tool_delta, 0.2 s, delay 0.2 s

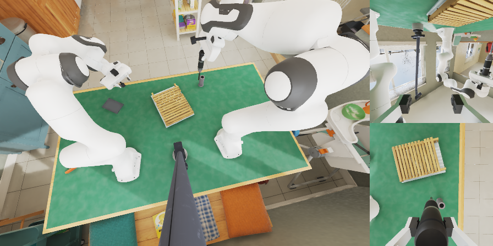R 101 531 638, -38 92 -9, -23 1 97, 36. L -398 656 543, 78 7 -62, 62 0 79, 60. Camera 887, 0 93 36, 100 0 0

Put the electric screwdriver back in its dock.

R451552492493501516464 L500500500500500500500
